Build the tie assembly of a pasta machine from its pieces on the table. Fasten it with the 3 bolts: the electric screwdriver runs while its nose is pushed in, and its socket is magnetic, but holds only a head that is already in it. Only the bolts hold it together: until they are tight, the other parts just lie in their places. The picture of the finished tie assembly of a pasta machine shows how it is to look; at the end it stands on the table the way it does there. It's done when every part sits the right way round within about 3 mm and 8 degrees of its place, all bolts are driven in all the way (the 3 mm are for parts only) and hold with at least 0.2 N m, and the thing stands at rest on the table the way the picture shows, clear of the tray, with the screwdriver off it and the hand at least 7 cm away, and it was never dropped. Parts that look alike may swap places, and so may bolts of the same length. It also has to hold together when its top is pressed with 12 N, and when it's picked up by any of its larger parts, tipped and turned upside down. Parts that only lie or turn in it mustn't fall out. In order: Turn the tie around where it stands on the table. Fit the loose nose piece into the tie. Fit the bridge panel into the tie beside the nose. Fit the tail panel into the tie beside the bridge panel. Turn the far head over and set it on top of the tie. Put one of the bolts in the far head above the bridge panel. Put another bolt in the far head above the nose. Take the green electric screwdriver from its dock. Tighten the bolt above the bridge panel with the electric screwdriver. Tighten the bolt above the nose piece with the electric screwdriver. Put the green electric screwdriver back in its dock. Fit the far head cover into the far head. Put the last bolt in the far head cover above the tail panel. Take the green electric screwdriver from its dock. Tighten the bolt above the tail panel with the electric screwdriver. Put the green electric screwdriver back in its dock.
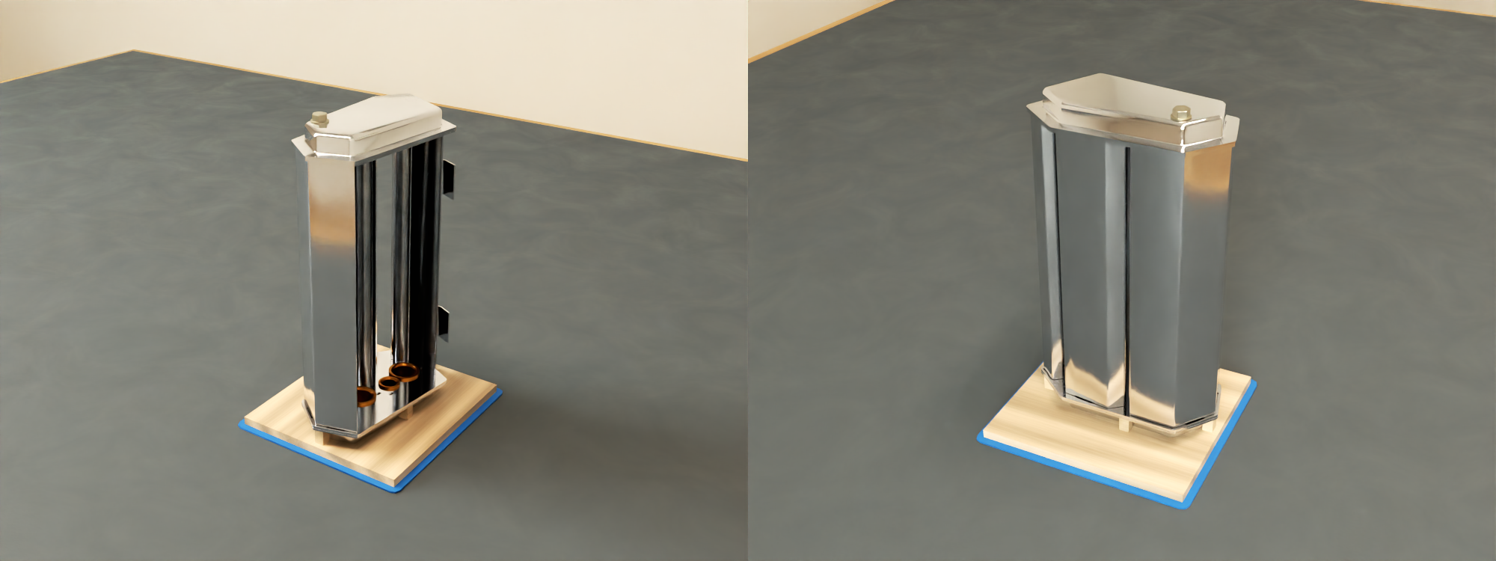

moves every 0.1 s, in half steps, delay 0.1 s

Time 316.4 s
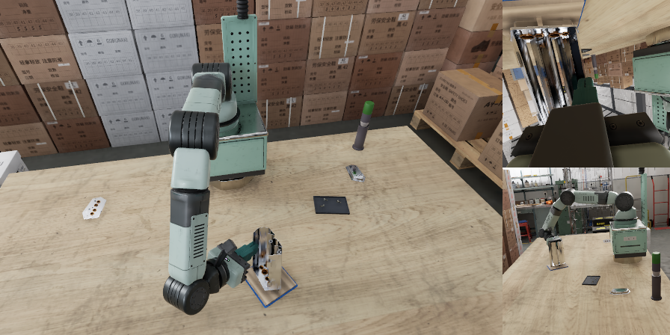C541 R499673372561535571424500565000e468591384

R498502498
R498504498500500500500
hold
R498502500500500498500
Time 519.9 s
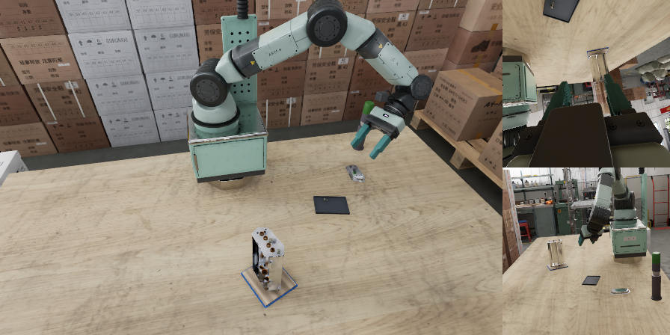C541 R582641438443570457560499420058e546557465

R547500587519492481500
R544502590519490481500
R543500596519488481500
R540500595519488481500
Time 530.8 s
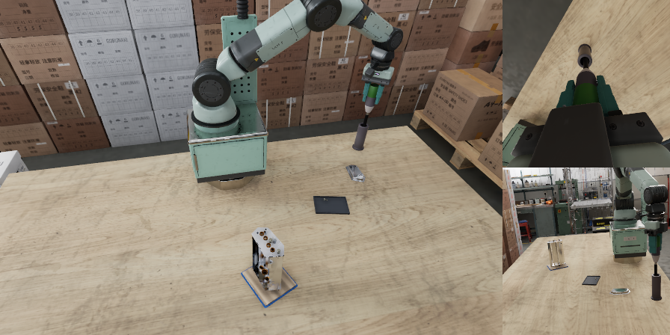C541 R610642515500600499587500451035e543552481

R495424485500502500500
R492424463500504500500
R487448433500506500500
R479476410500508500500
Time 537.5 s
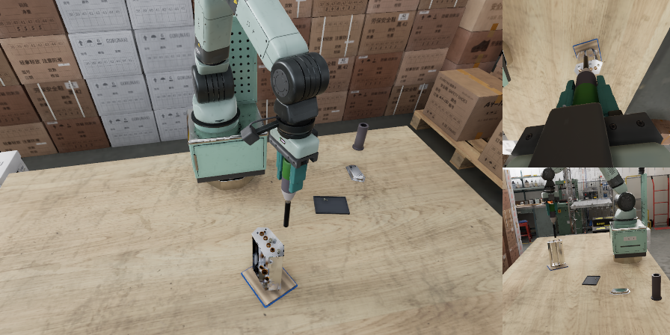C541 R518612370500600499548500412035e481522436

R477506486
R471506483
R473504482
R473506484
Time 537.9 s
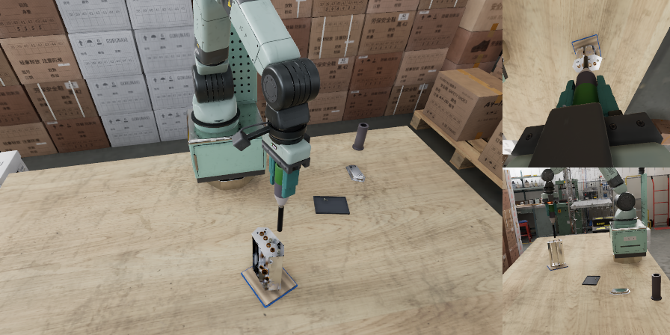C541 R512614366500600499548500412035e479523434

R478508488
R485508492
R491508495
R498510498
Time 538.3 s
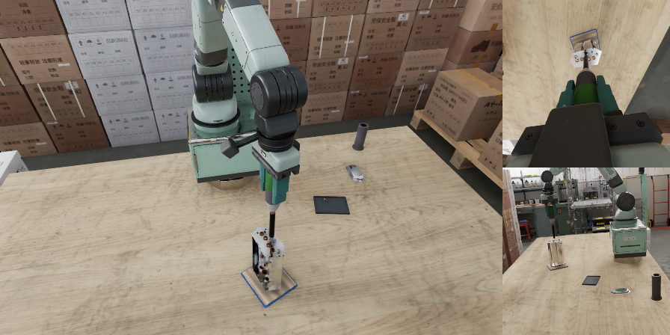C541 R509616365500600499548500412035e478523433

R500510500
R500506500
hold
hold
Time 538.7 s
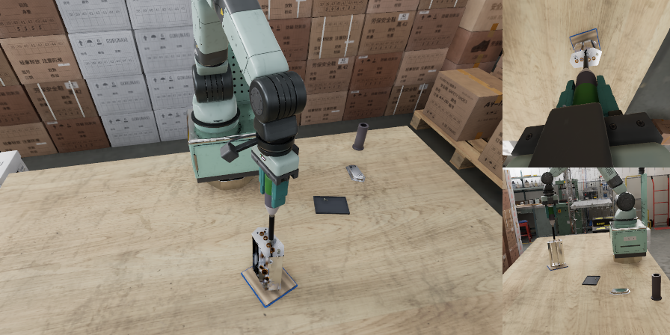C541 R508618364500600499548500412035e478524432

hold
hold
hold
hold
R498498502
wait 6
R500500500
R500502500
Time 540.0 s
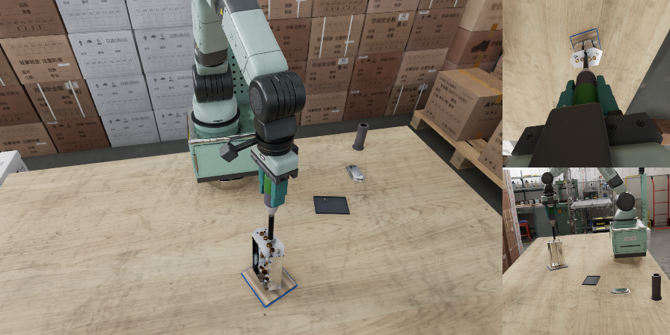C541 R508618365500600499548500412035e478523432

R500504500
R500504500
hold
R500502500
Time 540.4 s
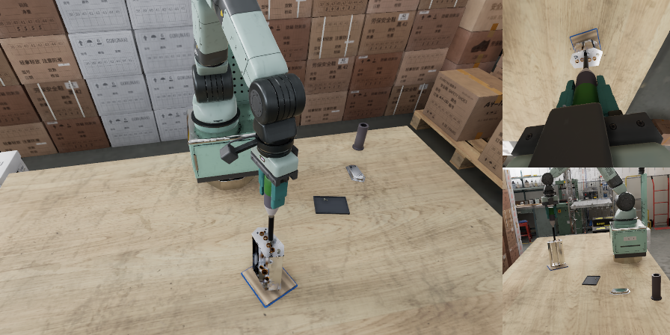C541 R508619365500600499548500412035e478524432

R500504500
hold
R500506500
hold
hold
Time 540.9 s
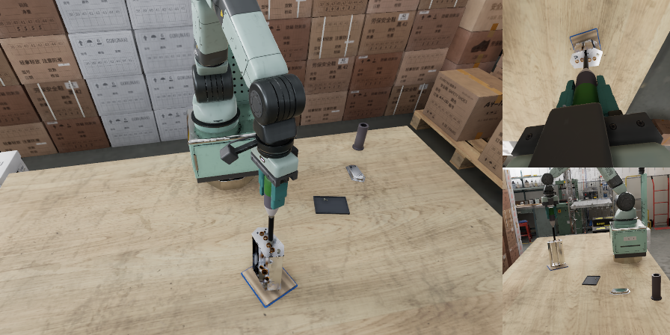C541 R508619365500600499548500412035e478524431

hold
R500506500
hold
hold
hold
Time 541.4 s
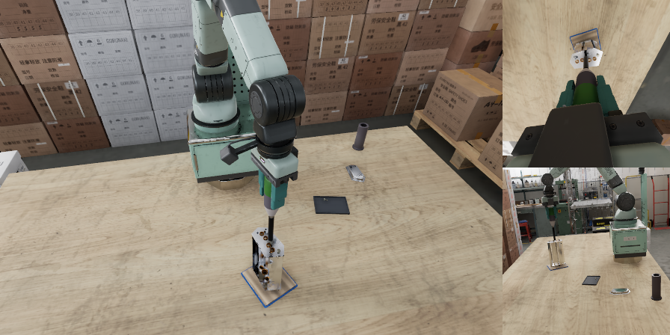C541 R508619365500600500548500412035e478524431

R500506500
hold
R500504500
R500506500
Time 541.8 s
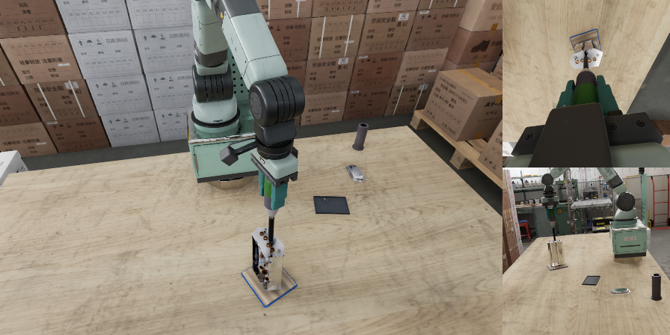C541 R508620365500600500548500412035e478524431

hold
R500504500500500500500
hold
R500506500
hold
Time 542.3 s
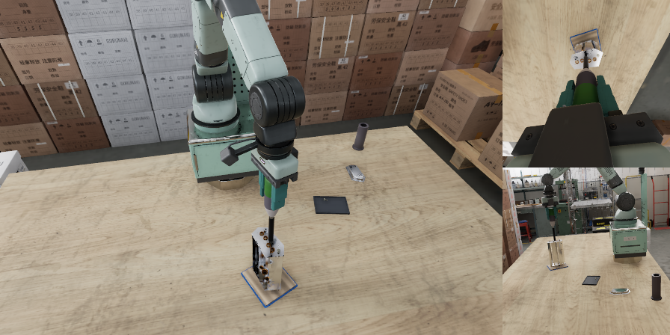C541 R508620365500600500548500412035e478524431

hold
hold
R500506500
hold
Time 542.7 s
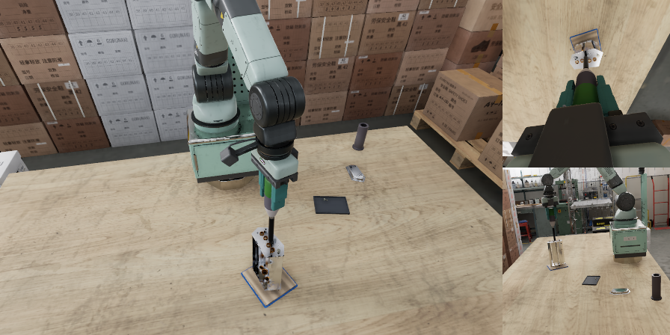C541 R508620365500600500548500412035e478524431

hold
hold
hold
R500506500
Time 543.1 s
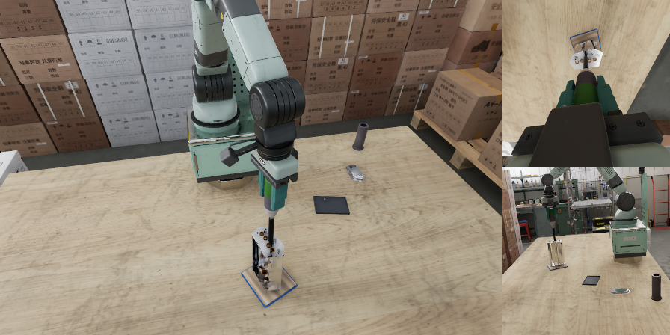C541 R508620365500600500548500412035e478524431

hold
hold
hold
hold
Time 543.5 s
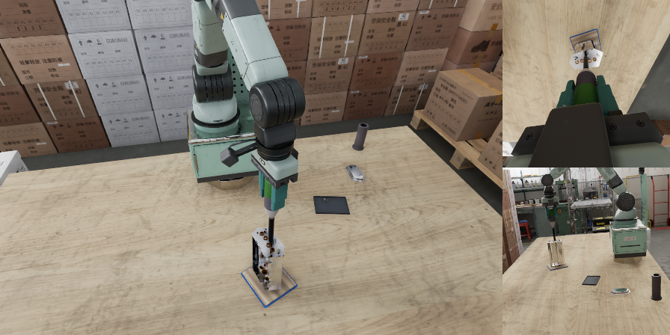C541 R508620365500600500548500412035e478524431

R500506500
hold
hold
hold
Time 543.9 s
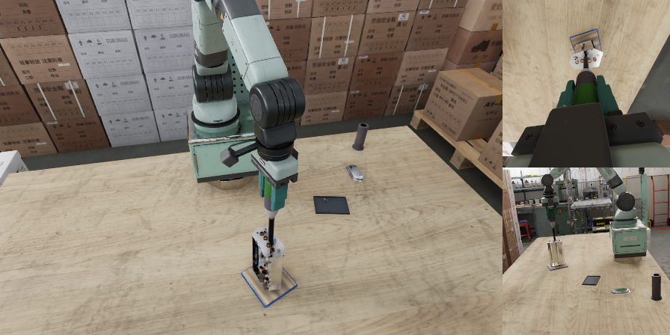C541 R508620365500600500548500412035e478524431

Re480504489
hold
hold
R500506500
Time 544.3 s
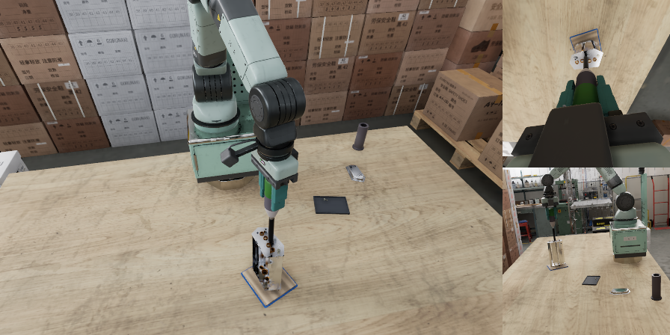C541 R508621365500600500548500412035e476524430

hold
hold
hold
R500506500
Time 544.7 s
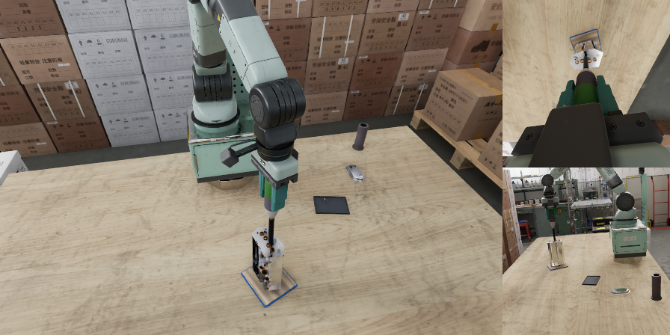C541 R508621365500600500548500412035e476524430

hold
hold
R498506500
hold
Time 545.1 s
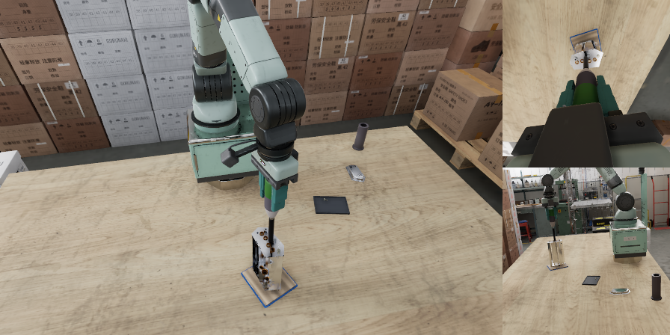C541 R508621365500600500548500412035e476525429

hold
R500506500
hold
hold
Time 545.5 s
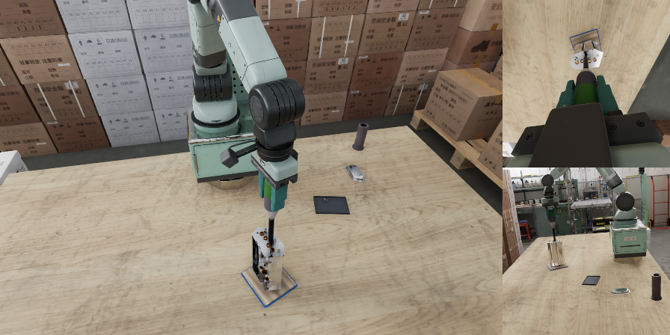C541 R508621365500600500548500412035e476525429

hold
hold
R500506500
R498506500
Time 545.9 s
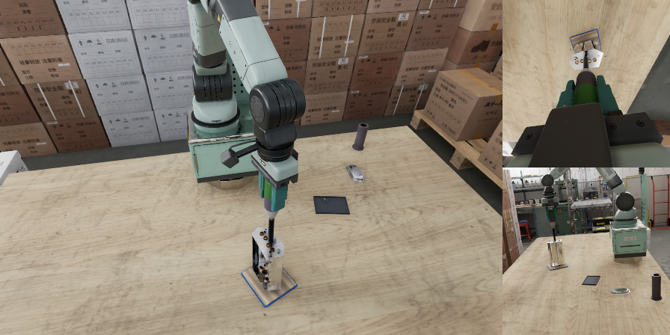C541 R508621365500600500549500413035e476525429

hold
hold
R500504500
hold
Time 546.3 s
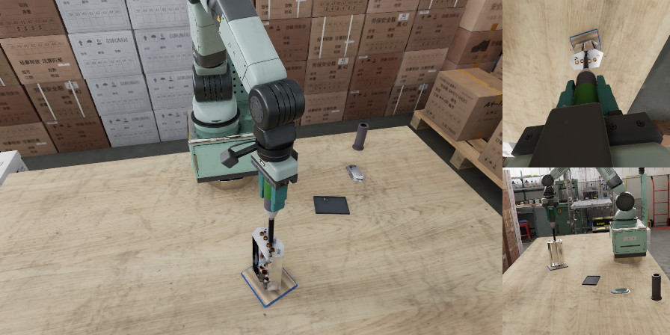C541 R508621365500600500548500413035e476525429

hold
hold
hold
hold
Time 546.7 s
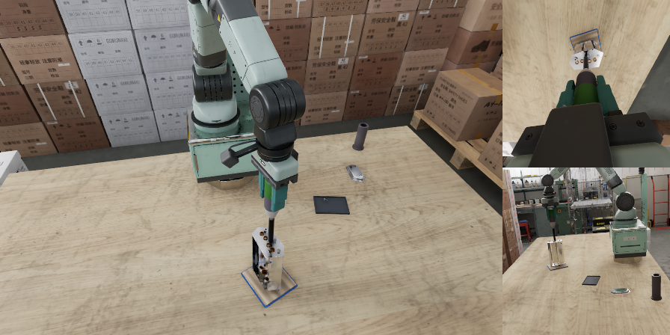C541 R508621365500600500548500412035e476525429

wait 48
R500506500
hold
hold
R498506500
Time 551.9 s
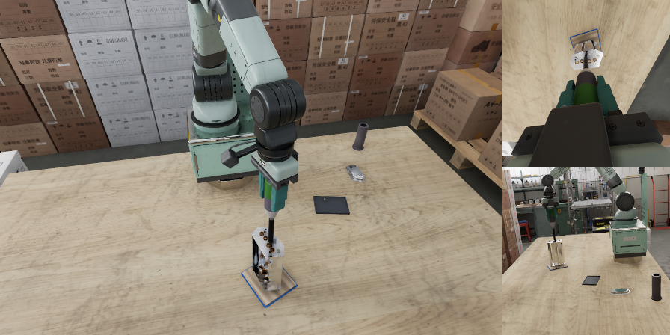C541 R508621365500600500549500413035e476525429

hold
hold
hold
hold
R500506500
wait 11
Re487504492
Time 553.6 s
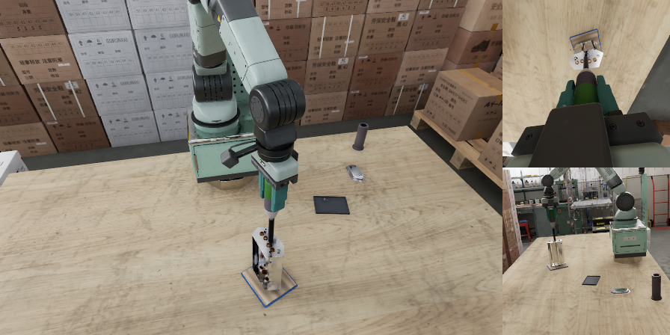C541 R508621365500600500548500412035e476525429

hold
R498508500
hold
hold
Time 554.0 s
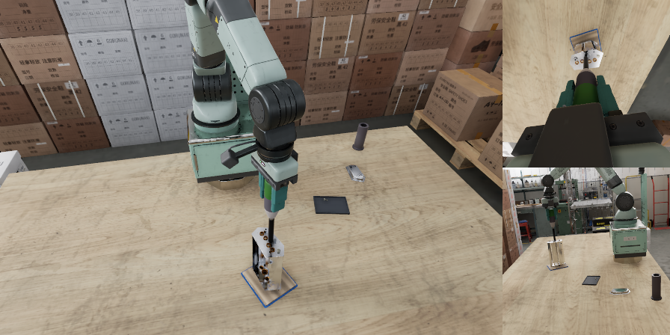C541 R508621365500600500548500412035e474525429

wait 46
R500502500
R500494500
R500488500
R500484500
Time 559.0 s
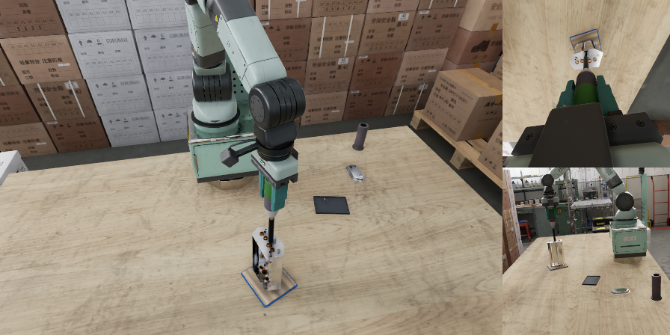C541 R508621365500600500548500412035e474525429

R500474500
R500470498
R503472493
R511482482
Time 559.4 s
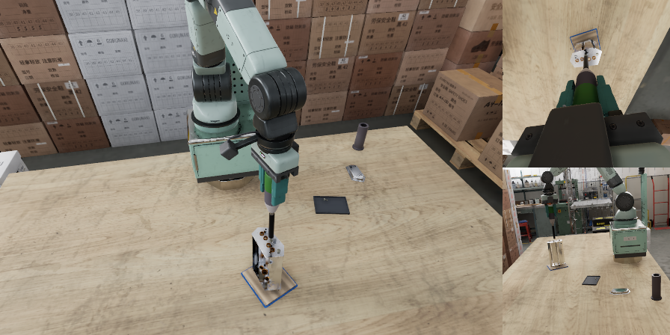C541 R509615364500600500548500412035e474524431

R517492471
R519500468
R517504471
R509506482
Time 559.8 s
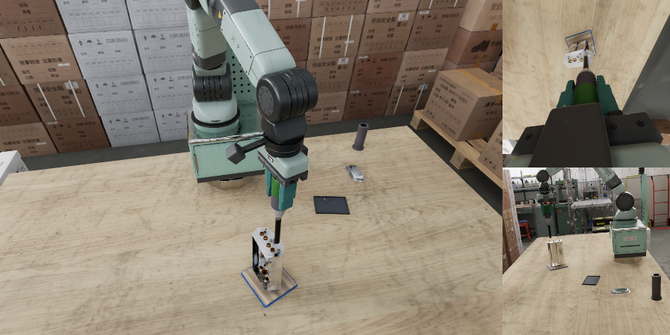C541 R512614359500600500548500413035e475526426

R505508493
R502510498
R500510500
hold
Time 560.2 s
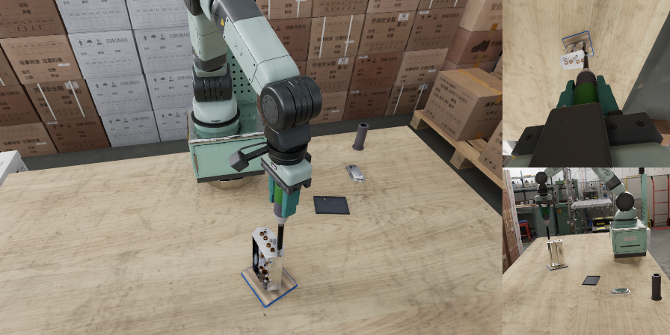C541 R513617357500600500548500412035e476528423

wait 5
R498498500
hold
R498498500
hold
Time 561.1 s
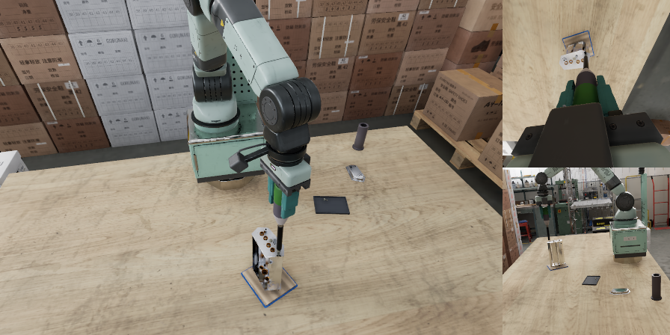C541 R513617357500600500548500412035e476528424

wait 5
R500502500
R500504500
R500504500
R500502500
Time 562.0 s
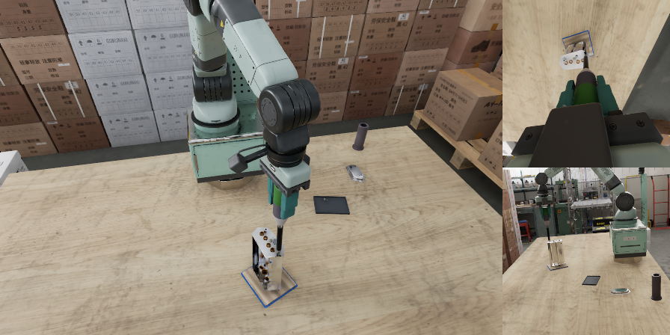C541 R513618357500600500548500412035e476528423

R500504500
hold
R500502500
R500504500
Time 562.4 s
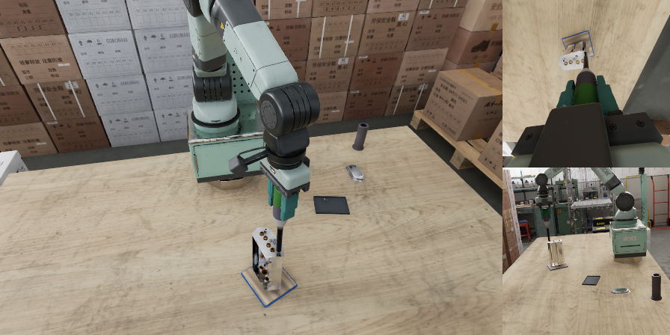C541 R513619357500600500548500412035e476529423

hold
R500502500
R498504500
hold
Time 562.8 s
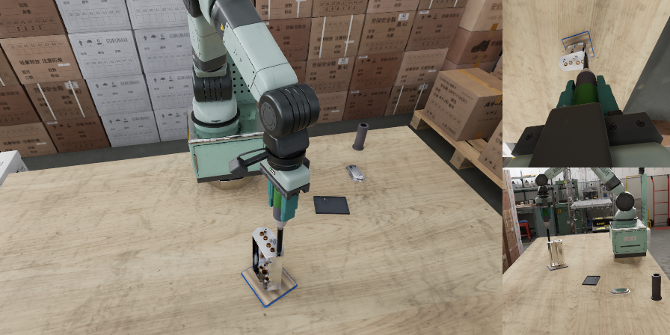C541 R513620357500600500548500412035e476529423

R498506500
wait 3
R500506500
hold
hold
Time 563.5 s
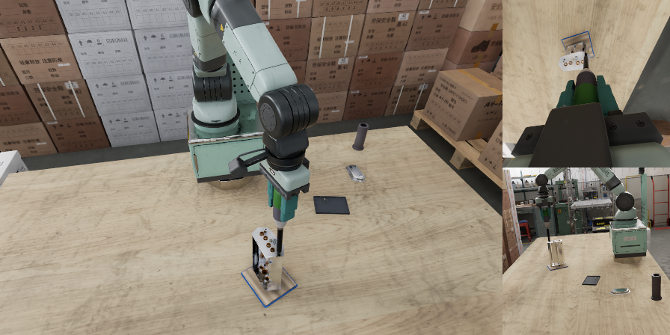C541 R513620357500600500548500412035e476529423

hold
R498506500
hold
hold
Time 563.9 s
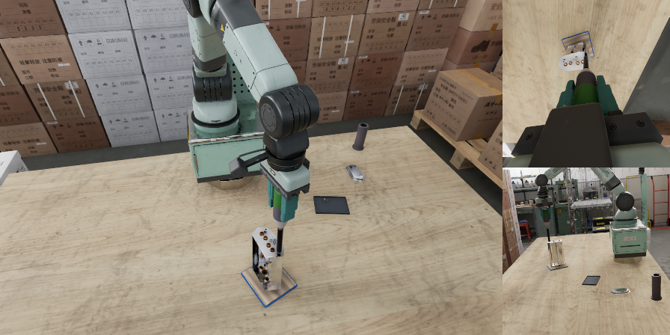C541 R513620357500600500548500412035e476529423

R500506500
hold
hold
hold
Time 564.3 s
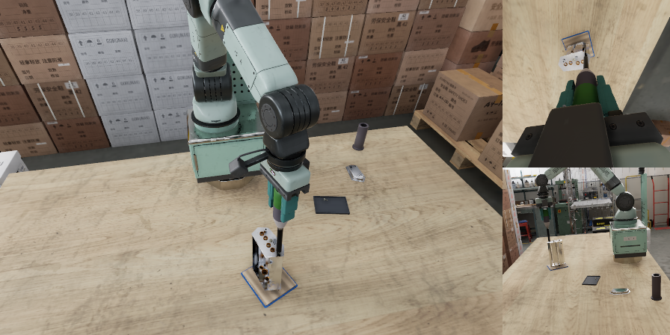C541 R513620357500600500548500412035e476529422

R500508500
hold
R498506500
hold
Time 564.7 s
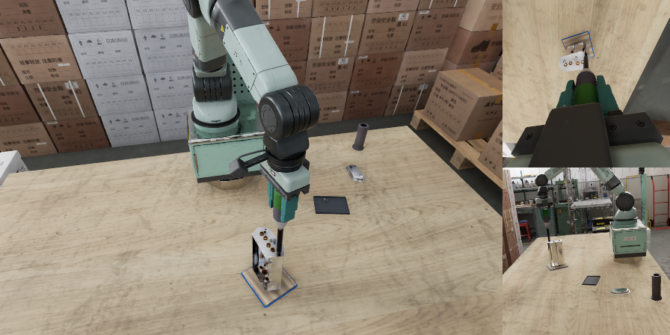C541 R513620357500600500548500412035e476529422

hold
hold
hold
hold
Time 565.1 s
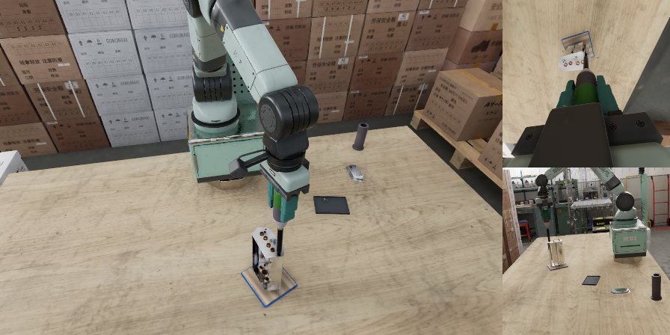C541 R513620357500600500548500412035e476529423

hold
R500506500
hold
hold
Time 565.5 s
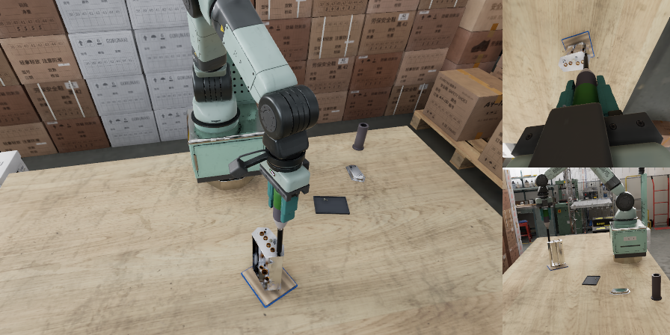C541 R513620357500600500548500412035e476529422

R498506500
hold
hold
hold
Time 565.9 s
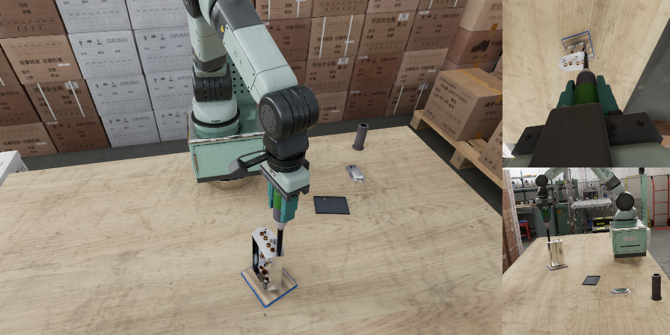C541 R513620357500600500548500412035e476529422

hold
R498506500
hold
hold
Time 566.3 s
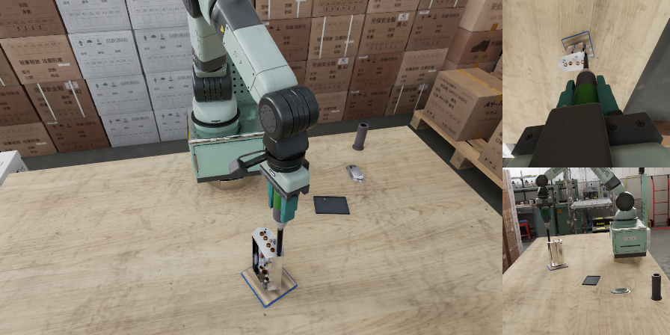C541 R513621357500600500548500412035e476529422

R500506500
hold
hold
R498506500
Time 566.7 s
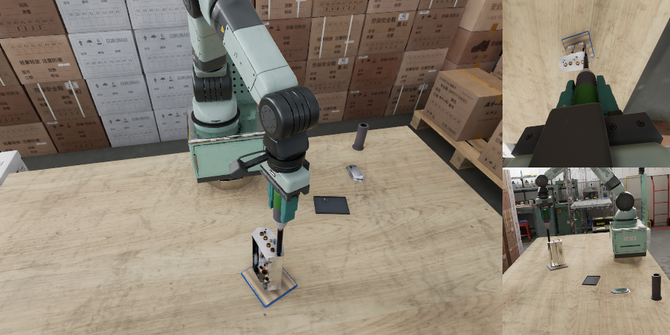C541 R513621357500600500548500412035e476529422

hold
hold
hold
hold
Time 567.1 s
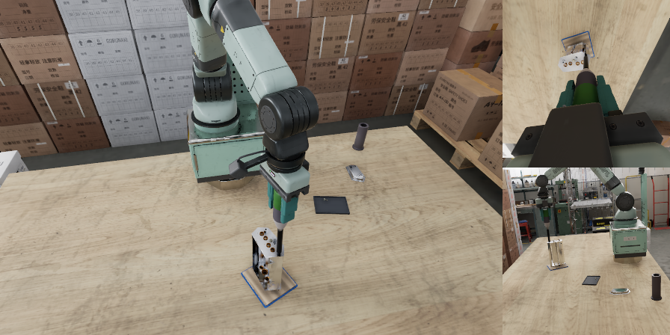C541 R513621357500600500548500412035e476529422

R498506500
hold
hold
hold
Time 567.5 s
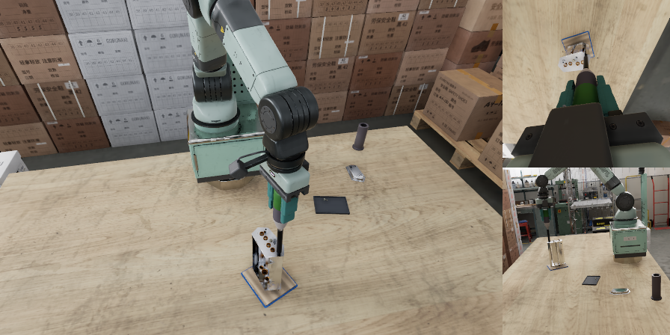C541 R513621357500600500548500412035e476529422

hold
hold
hold
Re490506491
